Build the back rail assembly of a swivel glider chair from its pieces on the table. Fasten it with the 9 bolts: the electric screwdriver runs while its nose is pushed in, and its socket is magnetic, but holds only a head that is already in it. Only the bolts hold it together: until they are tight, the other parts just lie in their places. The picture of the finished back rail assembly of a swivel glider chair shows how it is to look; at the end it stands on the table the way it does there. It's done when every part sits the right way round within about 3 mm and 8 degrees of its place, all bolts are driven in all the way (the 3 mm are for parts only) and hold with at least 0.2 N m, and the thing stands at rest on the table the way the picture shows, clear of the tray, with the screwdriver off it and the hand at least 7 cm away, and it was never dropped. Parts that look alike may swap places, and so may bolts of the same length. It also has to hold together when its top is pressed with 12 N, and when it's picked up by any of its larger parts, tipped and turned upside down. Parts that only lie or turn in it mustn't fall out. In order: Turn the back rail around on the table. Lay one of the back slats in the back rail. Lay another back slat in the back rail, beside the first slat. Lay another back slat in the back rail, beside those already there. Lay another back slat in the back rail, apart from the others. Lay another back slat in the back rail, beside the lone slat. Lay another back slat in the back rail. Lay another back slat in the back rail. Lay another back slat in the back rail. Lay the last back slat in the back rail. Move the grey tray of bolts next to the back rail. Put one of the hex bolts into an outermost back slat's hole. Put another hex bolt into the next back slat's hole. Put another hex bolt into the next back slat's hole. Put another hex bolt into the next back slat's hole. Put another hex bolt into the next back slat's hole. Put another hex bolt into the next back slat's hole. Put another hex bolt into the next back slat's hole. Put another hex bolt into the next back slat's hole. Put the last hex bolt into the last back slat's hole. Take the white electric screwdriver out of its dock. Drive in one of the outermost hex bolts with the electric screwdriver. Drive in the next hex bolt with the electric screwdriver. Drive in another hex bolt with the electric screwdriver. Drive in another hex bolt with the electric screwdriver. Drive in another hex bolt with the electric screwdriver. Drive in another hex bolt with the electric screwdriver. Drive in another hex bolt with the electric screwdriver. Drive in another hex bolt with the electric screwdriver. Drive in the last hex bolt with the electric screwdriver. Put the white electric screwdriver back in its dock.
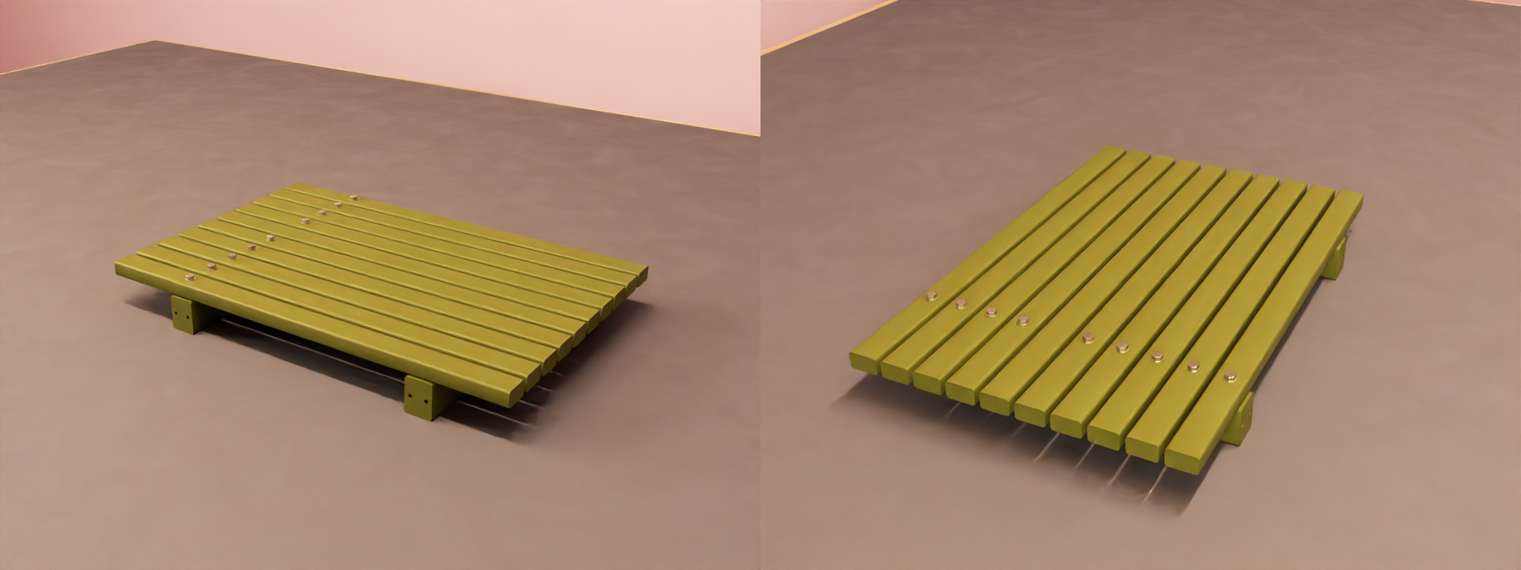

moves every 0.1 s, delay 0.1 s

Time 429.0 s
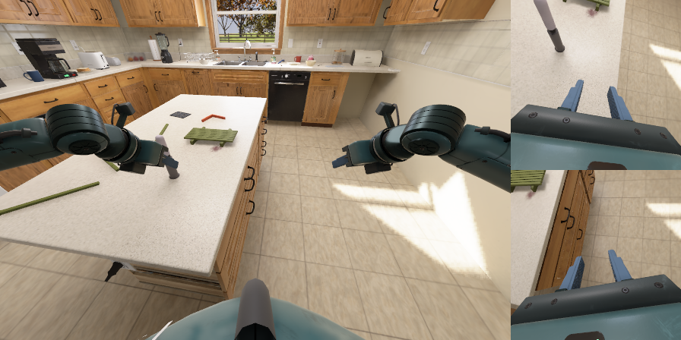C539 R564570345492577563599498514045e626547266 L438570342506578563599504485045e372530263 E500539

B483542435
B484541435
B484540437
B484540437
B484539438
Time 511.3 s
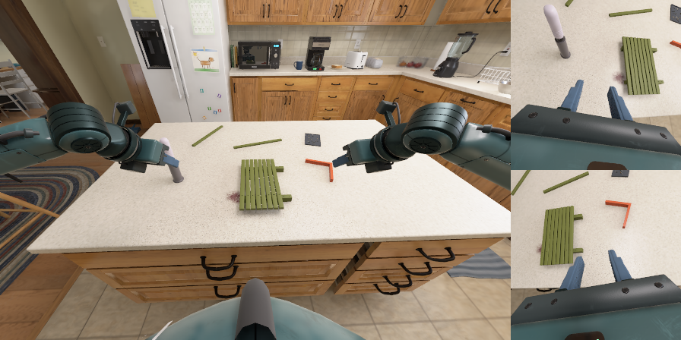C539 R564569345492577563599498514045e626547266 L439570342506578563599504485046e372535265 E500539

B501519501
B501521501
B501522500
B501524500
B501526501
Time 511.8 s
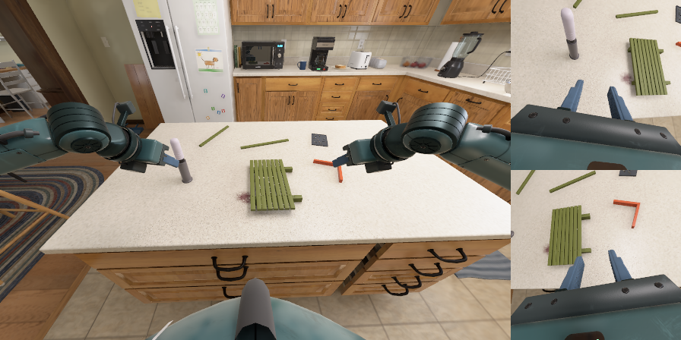C539 R564569345492577563599498514045e626547266 L438570342506577563599504485046e372535265 E500539

B501528501
B501529501
B501530501
B501532501
B502533501
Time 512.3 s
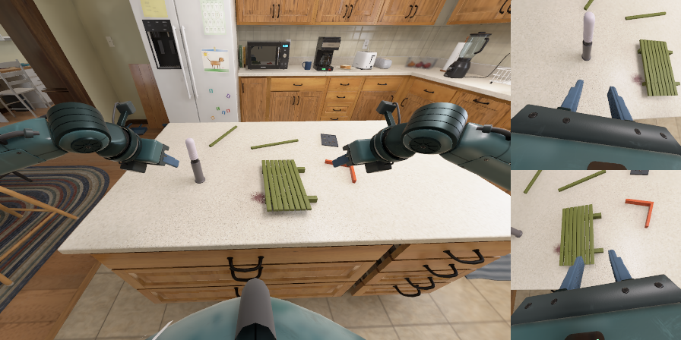C539 R564569345492577563599498514045e626547266 L439570342506577563599504485046e372535265 E500539

B502534501
B502535502
B501537501
B502537501
B502538501
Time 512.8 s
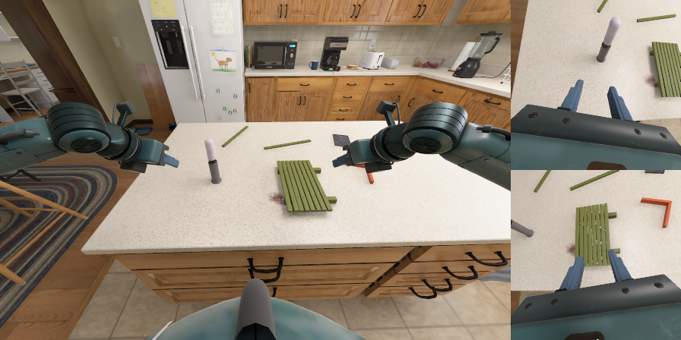C539 R564569345492577563599498514045e626547266 L438570342506577563599504485046e372535265 E500539

B502539502
B501539502
B502540501
B502540501
B502541501
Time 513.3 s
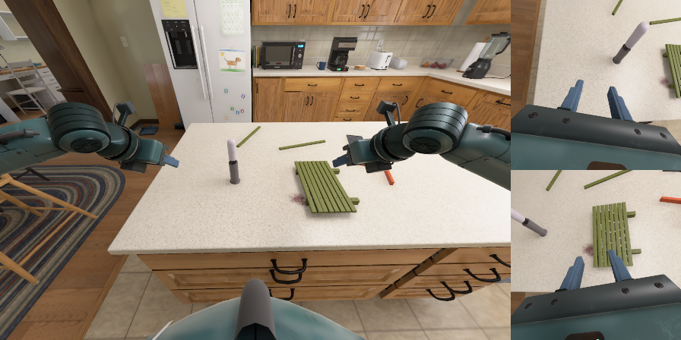C539 R564569345493577563599498514045e626547266 L439570342506577563599504485046e372535265 E500539

B502541502
B502541501
B502541501
B502541501
B502541502
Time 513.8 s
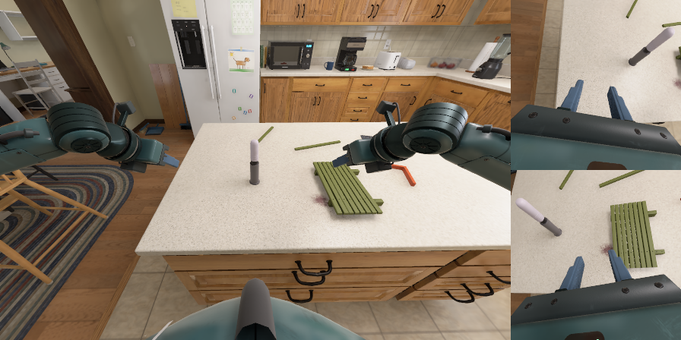C539 R564569345492577563599498514045e626547266 L439570342506578563599504485046e372535265 E500539

B502541502
B502541501
B502540501
B501540501
B501539502
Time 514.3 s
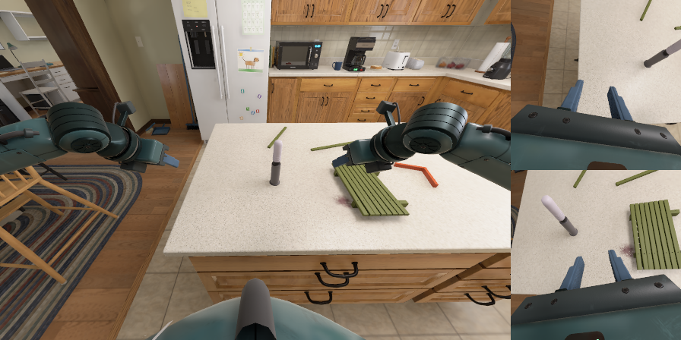C539 R564569345493577563599498514045e626547266 L439570342506577563599504485046e372535265 E500539

B502538501
B502537501
B502537501
B502536502
B502534501
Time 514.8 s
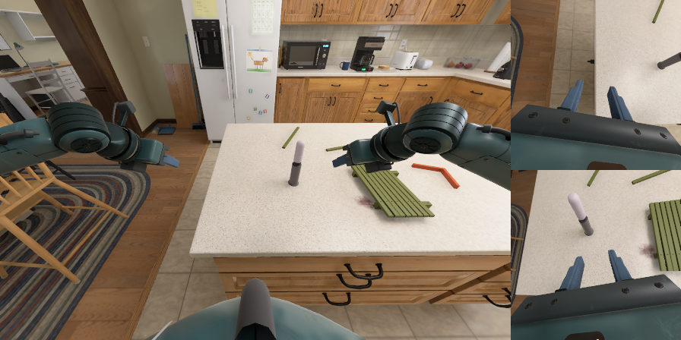C539 R564569345492577563599498514045e624547266 L439570342506577563599504485046e370535265 E500539

B501533501
L501500500 B501532501
B501531501
B502529501
B501528501
